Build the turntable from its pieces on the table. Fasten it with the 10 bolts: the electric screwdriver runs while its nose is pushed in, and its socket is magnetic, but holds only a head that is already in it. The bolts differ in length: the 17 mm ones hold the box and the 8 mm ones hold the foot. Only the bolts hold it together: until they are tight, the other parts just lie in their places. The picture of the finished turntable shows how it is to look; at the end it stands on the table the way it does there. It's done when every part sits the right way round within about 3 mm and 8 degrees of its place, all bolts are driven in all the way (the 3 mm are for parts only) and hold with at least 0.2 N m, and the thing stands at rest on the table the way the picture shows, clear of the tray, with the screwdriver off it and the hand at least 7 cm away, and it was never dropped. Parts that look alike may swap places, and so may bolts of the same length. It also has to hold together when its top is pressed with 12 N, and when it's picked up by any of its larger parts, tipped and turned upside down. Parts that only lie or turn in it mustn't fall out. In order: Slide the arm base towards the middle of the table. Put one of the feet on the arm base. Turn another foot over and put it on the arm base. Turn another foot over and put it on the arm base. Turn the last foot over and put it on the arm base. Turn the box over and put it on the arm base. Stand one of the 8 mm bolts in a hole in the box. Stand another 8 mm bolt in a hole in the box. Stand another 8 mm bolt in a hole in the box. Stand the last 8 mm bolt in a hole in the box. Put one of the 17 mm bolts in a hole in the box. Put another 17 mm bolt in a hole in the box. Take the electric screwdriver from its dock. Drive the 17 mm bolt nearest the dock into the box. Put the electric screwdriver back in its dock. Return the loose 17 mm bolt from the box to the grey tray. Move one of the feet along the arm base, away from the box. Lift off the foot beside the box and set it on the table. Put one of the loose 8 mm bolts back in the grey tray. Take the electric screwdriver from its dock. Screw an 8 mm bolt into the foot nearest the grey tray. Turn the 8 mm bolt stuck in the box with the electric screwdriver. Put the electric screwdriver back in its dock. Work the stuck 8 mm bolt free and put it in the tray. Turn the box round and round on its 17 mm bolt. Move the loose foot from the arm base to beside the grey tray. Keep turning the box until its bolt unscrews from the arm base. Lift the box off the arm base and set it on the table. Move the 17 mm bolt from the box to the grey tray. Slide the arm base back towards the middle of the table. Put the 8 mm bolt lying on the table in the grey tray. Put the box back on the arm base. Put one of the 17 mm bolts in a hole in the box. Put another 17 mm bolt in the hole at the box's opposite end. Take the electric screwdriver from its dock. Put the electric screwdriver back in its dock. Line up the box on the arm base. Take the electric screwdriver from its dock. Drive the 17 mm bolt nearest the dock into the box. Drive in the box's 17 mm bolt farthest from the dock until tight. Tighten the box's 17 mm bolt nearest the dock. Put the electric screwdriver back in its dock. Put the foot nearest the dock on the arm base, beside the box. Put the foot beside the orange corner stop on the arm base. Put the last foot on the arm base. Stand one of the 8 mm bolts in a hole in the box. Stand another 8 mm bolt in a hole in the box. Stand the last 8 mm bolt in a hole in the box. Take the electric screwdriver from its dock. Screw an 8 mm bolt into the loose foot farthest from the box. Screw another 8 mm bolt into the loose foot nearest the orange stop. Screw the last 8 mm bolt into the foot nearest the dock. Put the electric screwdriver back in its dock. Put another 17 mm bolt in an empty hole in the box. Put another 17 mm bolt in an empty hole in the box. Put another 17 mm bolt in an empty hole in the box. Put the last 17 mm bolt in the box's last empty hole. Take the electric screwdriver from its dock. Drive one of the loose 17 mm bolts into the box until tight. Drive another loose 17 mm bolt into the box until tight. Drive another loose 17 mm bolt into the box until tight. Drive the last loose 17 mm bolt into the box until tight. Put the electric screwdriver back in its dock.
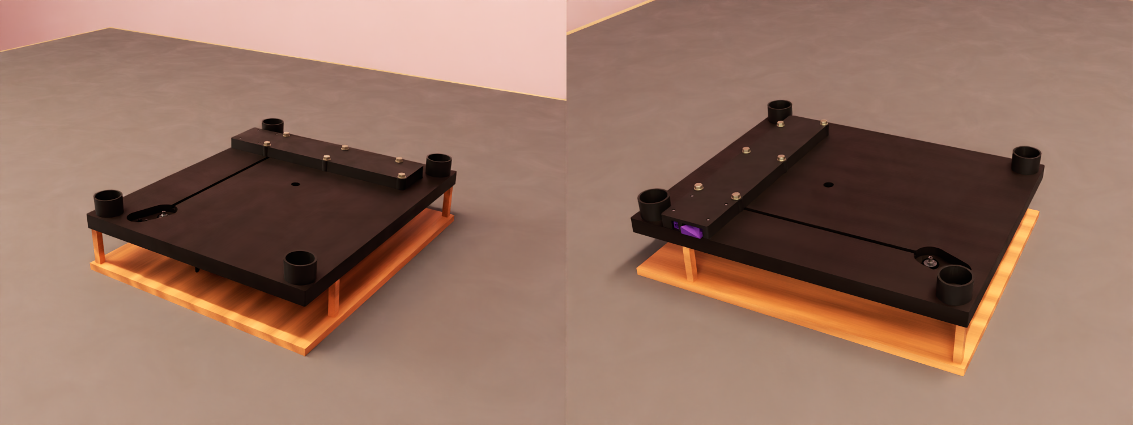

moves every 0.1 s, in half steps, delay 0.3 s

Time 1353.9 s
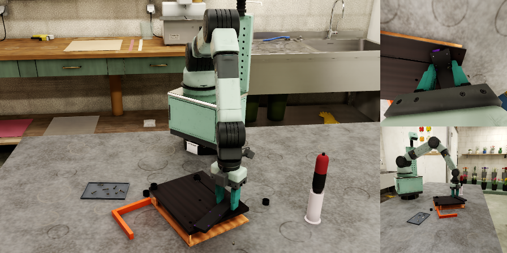C524 R533667477501600500585500447041e527544527

R499498494501460502500
R500498496501460502500
R500498496499460503500
R500498496499460503500
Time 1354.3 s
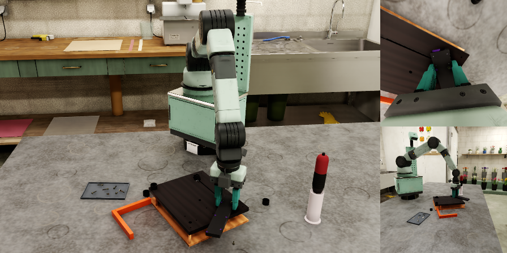C524 R533667476501600501596499474041e523544526

R500498496499460503500
R500498496499460503500
R500498496499460503500
R500498496499460503500
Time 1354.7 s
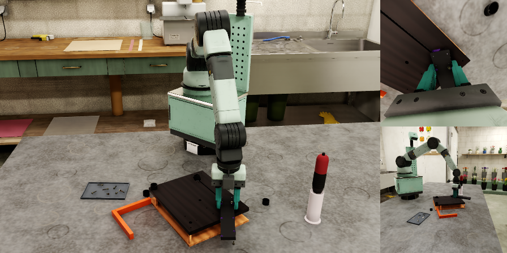C524 R533667475501600501600499498041e520545525

R500498496499460503500
R501498497501460502500
R503498496499460503500
R503498496498460501500
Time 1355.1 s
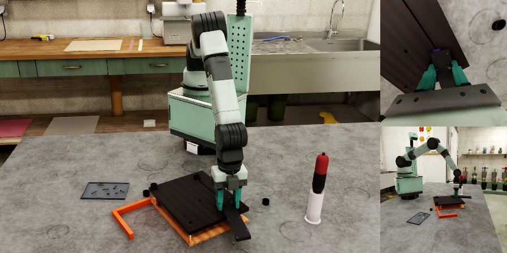C524 R533667474501600501597499526041e518546525

R502498495498460501500
R503498496499460503500
R503498496499460503500
R503500498498460501500
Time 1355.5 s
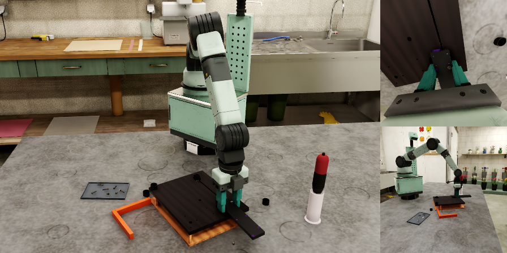C524 R534667473501600501586499552041e515547524

R503498498498460501500
R503498498498460501500
R503498498498460501500
R503498498498460501500
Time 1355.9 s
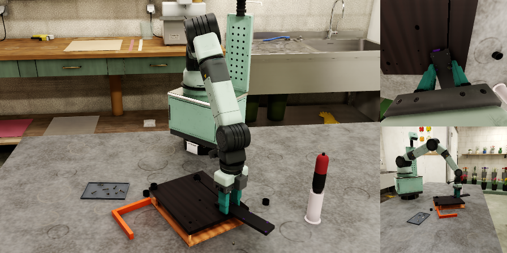C524 R535667473501600501565499576041e513548524

R503498498498460501500
R502498499498460501500
R502498499498458501500
R502498499498460501500
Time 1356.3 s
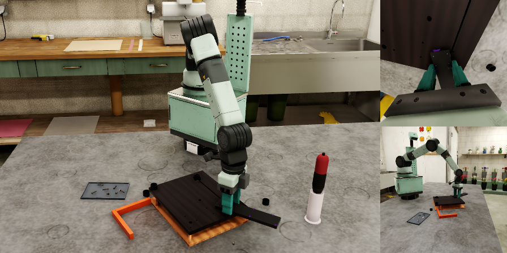C524 R536667473500600501545499589041e511549523

R503500501498462501500
R503500501498466501500
R503500501498474501500
R502498499498482501500
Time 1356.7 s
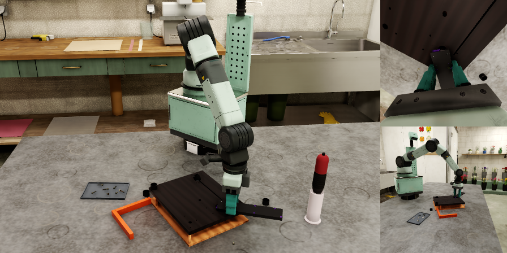C524 R537666473500600501515499599041e509550523

R500498500498488501500
hold
hold
hold
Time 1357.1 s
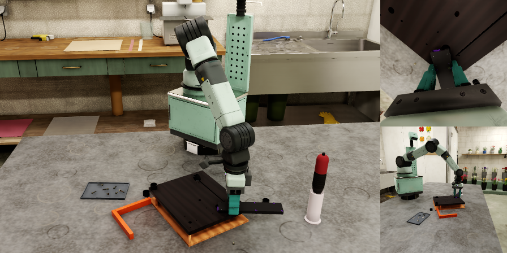C524 R537667473500600501501499600041e508551523

hold
hold
hold
hold
